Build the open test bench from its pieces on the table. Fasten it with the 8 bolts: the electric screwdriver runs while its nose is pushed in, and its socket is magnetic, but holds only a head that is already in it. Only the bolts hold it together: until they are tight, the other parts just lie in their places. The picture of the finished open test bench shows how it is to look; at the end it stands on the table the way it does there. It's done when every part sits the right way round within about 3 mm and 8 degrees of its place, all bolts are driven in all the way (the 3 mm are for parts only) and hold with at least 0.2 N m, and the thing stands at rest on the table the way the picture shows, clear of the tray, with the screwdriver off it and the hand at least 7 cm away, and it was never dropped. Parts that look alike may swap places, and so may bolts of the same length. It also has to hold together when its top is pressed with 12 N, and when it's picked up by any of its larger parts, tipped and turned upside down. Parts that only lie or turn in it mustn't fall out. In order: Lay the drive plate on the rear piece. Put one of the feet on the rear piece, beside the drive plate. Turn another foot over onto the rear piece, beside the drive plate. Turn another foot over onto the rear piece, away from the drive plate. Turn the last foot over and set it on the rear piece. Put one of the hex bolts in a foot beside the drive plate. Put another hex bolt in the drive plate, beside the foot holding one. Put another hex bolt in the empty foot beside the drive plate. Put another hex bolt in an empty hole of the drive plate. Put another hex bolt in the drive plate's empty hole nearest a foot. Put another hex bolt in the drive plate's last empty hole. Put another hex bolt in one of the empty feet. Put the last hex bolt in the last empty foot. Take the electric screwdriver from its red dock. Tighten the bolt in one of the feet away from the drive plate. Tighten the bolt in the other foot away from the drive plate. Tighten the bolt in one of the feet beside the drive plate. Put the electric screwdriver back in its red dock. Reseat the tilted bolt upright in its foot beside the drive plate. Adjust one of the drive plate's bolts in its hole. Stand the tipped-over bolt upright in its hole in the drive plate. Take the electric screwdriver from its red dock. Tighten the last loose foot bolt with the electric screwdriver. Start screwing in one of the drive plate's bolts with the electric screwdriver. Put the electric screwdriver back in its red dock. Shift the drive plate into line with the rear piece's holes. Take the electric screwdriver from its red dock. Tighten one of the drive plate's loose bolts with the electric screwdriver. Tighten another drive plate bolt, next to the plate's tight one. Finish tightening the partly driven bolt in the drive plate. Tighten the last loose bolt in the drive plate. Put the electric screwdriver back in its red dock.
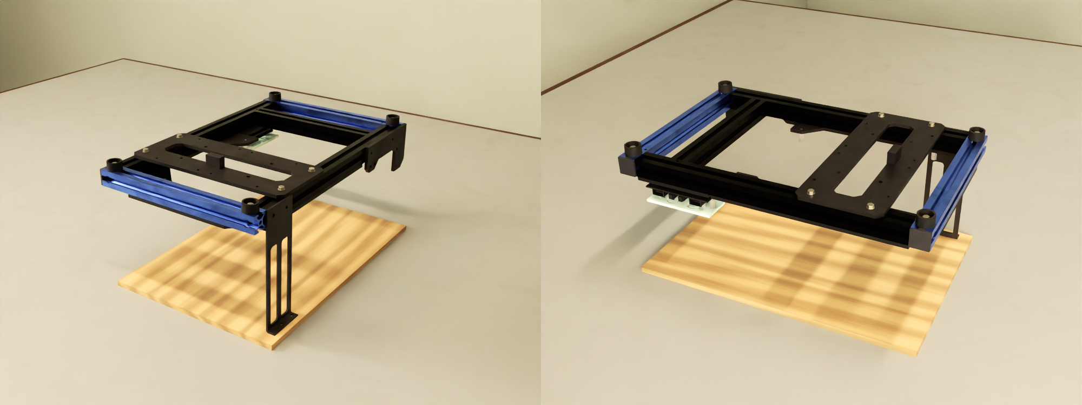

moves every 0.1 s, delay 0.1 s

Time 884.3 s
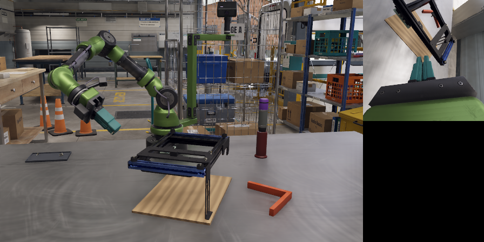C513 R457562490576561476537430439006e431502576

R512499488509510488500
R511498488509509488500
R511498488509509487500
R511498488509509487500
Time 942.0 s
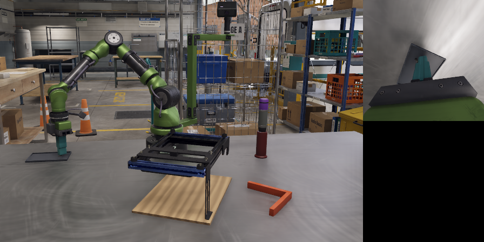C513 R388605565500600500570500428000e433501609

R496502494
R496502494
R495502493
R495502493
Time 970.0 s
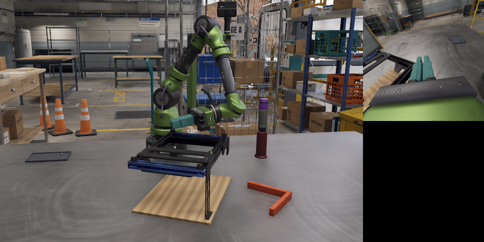C513 R494566524406518471470501596006e526488572

hold
hold
hold
hold
hold
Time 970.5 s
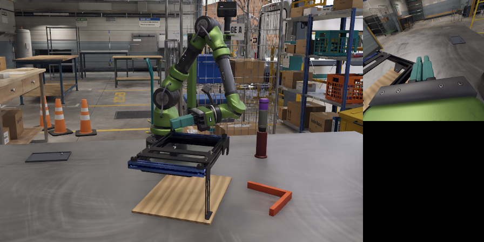C513 R494566524406518471471500596006e526488572

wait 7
R501502500
R501502501
R501501502
hold
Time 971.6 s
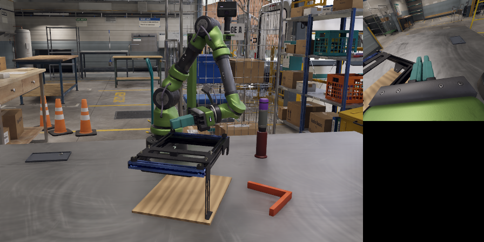C513 R494566524406518471470500596006e526488572

R499501502
R498501502
hold
hold
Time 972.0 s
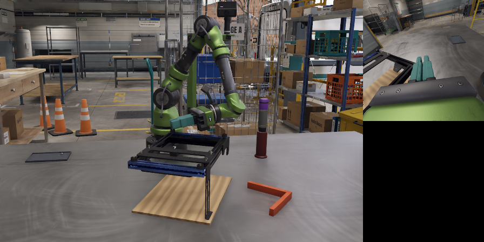C513 R494566525406519471470500595006e525487572

R498500500
R499500499
hold
R501500499
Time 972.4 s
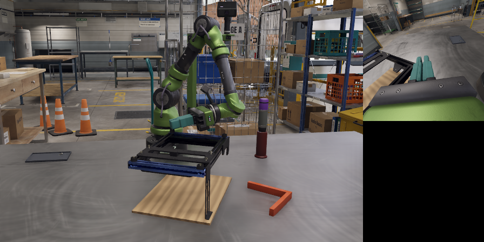C513 R494566524406519471470500596006e525487572

R502501500
hold
R500500501
hold
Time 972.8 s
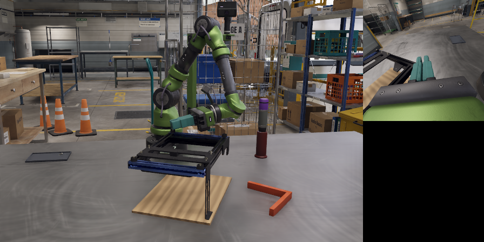C513 R494566524406519471470500596006e526488572

R500501501
hold
hold
hold
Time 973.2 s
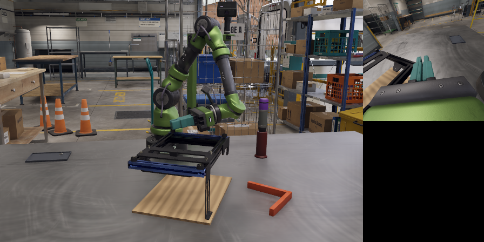C513 R494566525406519471470500596006e526488572

hold
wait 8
R500500499
R499500498
R499500498
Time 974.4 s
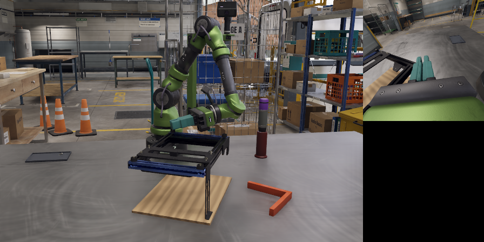C513 R494566525406519471470500596006e526488572

R500501498
hold
R500501499
R500500499
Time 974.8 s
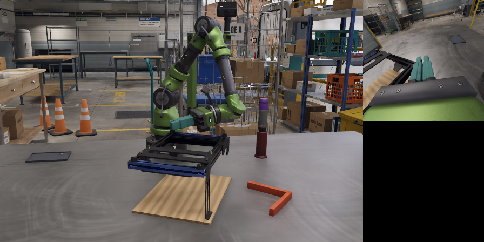C513 R494567524406519471471500596006e526488572

hold
hold
hold
hold
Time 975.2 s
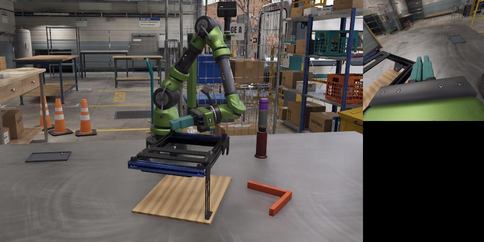C513 R494567523406519471470500596006e526488571

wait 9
R499500501
hold
R500500501
hold
hold
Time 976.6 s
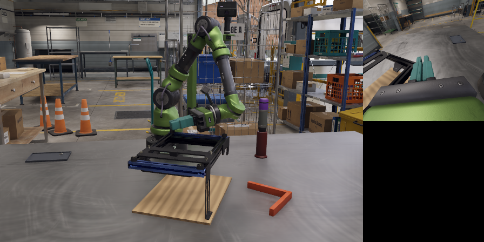C513 R494567524406519471470500596006e526488572

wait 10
R501500500
R502500499
hold
hold
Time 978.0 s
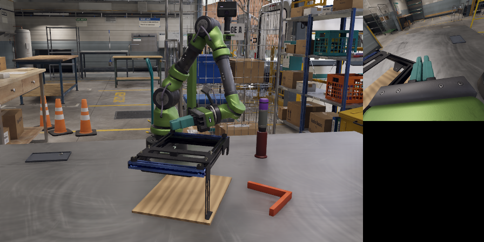C513 R494567524406519471470500596006e526488572

hold
hold
hold
hold
hold
hold
hold
hold
hold
hold
hold
hold
hold
hold
hold
hold
hold
hold
hold
hold
hold
hold
hold
R499500501
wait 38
R500500500500500500515
R500500500500500500509
hold
hold
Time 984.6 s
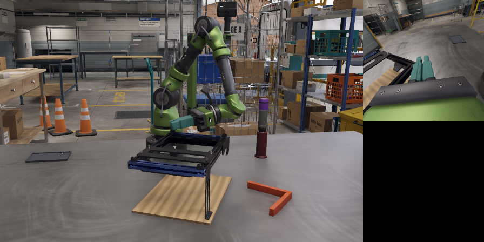C513 R494567524406519471470500596006e526488572

hold
hold
R500499500
R499494500
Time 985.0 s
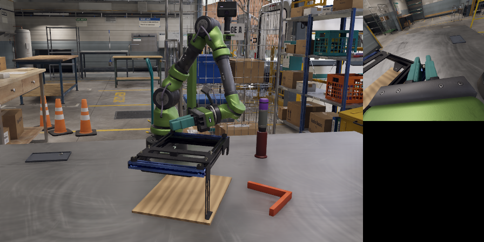C513 R494567524406519471470500596015e526488572

R498488500499501499500
R493489502496504497500
R488494503493506494515
R483497505491508492500
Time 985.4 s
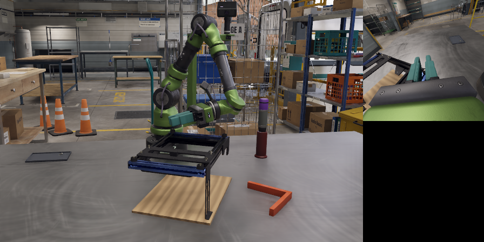C513 R493563524406521473473503596015e522485573

R480499506490510490500
R479501506490511490500
R478503506489511490500
R477503507489511490500
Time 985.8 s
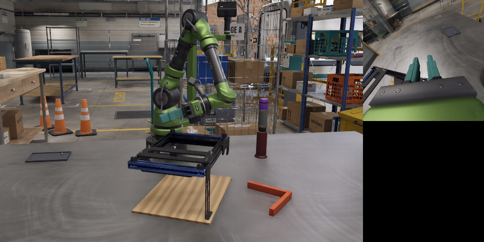C513 R484562526406531483489520597029e513481574

R477502507490511490500
R478503508490511490500
R478504508489511490500
R477504507489512490500
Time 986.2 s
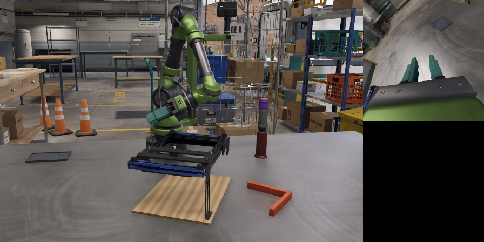C513 R474564530410544493510536593030e502478577

R477503507490512490500
R476503507491511490500
R475503508491512490500
R476503508490512491500
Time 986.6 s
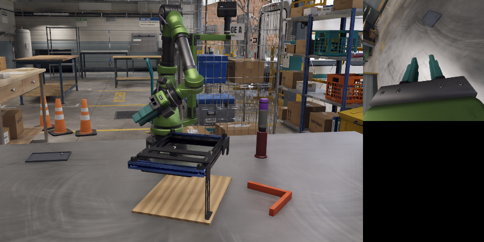C513 R463565533418557500532546582030e491476582

R476504508490512491500
R475504509491513491500
R475505509491513491500
R476506508492513491500
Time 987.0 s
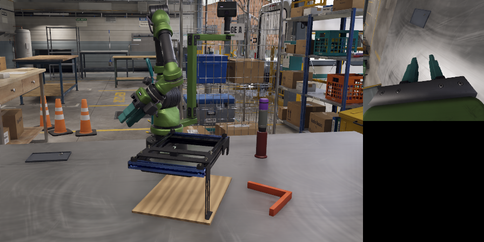C513 R452567536428569506555551567030e480476589

R475506509492513491500e483504516
R475507510492513491500
R475508511492514491500
R475508512492514491500
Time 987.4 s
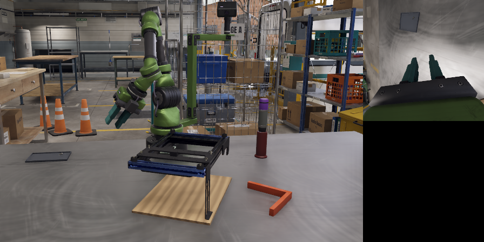C513 R441570540441580510573549547030e473477596

R475507512493514492500
R475508511493515492500
R475509511494515492500e494502501
R475510512494514492500
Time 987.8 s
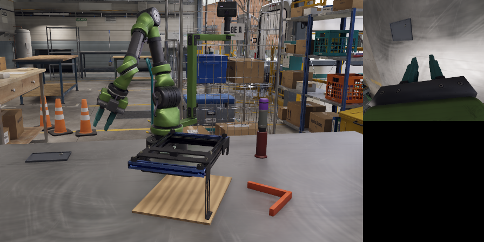C513 R429574546455588513588542523030e470478600

R474510512494515492500
R474510513495515492500
R475511513496515492500
R475512514496516492500
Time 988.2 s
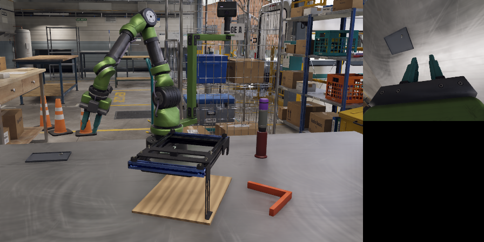C513 R418578551470594514595530499030e465480600

R476513514497517492500
R476514515497516492500
R475514517498516492500
R475513517499516492500
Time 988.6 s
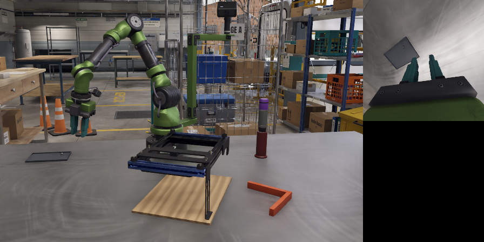C513 R407584557486598514595517474030e452486603

R475514517500516493500
R476515517501517493500
R477516517501517493500
R481516515501514494500
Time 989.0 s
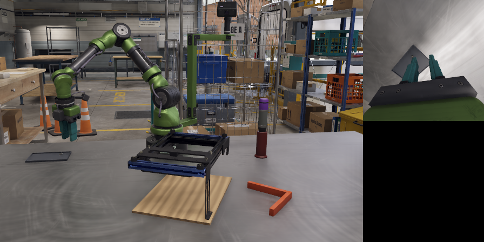C513 R396591565502599516586506450030e439495606

R486516512501511495500
R490514508501508497500
R494512505501504498500
R497509503501502499500
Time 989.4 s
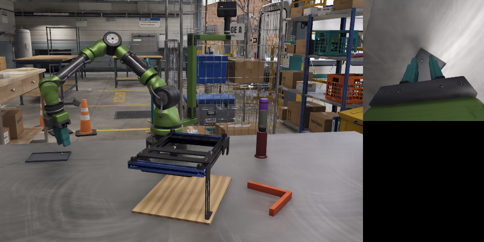C513 R389598570513598516576500435030e431503607

R499507502
hold
hold
hold
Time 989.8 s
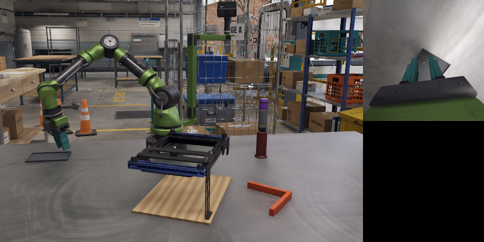C513 R388601571514598516575500434030e429505607

R500500500
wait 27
R500500500500500500483
R500501500
R500503501500499500500
R500504501500498500500
R500505500
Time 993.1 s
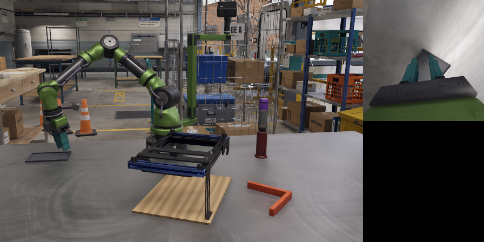C513 R388601571514598516576500435025e429505607

R500506499500498500500
R500506499500498500500
R500506500500498500500
R500506500500498500500
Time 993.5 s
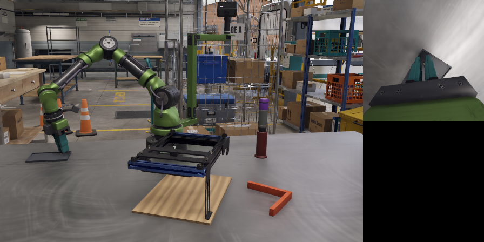C513 R388604571514598517578500437013e428506607

R501505500
R501504501
hold
R499501501
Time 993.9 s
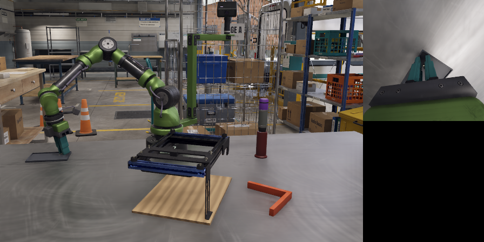C513 R389606571514598517578500438013e428507607

R499501501500500500487
hold
hold
hold
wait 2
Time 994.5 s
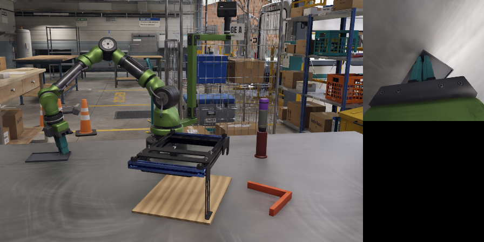C513 R388606572514598517578500438006e427507607

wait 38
R501500499
R501494499
R501487497500498501500
R504482492500495504500
R508480485500491506500
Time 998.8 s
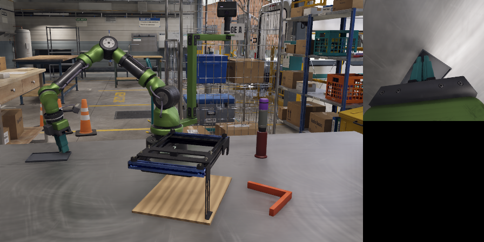C513 R389603571513598517579500439006e429506607

R512480481500488508500
R516480478501486509500
R518481477501485510500
R519482476500485510500
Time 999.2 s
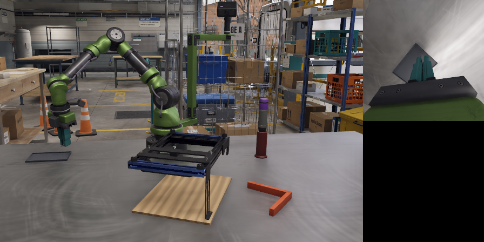C513 R394594563498598518588511454006e437497604

R520483476501485510500
R521483477501485510500
R521482478501485510500
R520482480502485510500
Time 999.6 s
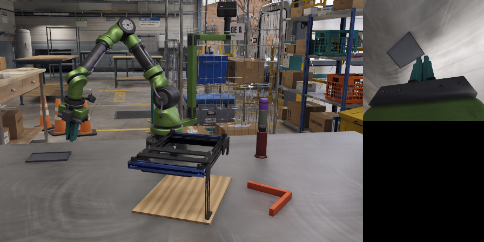C513 R403586552478596517593526476006e448487599

R521484480502485510500
R521486479502486510500
R522487479502486510500
R523486479502485511500
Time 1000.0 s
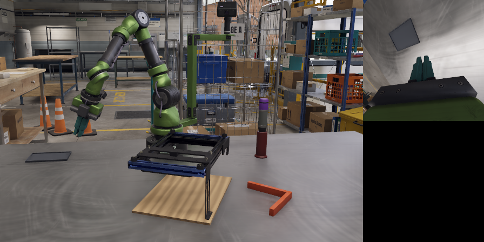C513 R412579543459590512591541498006e461480593

R525486481503486511500e532492490
R526487482503486510500e518496499
R526486482503486511500
R527485482503486511500
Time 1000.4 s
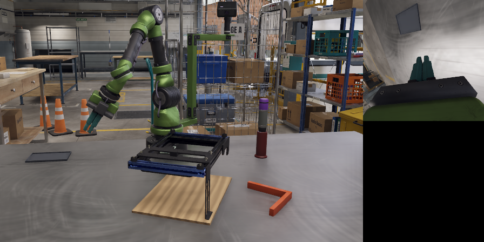C513 R423573535443582505581555519006e474477590

R527486483503486511500
R526488484504486511500
R526490485504486511500
R528491485504486511500
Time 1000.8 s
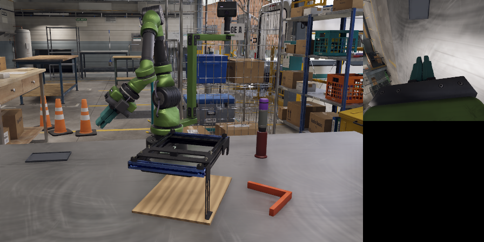C513 R435567527429571495564567538006e476476590

R529490485503486512500
R530490486503486512500
R530491487504487511500
R530491487504487512500
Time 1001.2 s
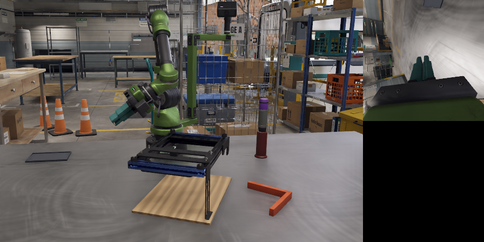C513 R448562521420557481541574553006e481476586

R530492487504487512500
R531493487504487512500
R531493487504487512500
R532494488504487512500
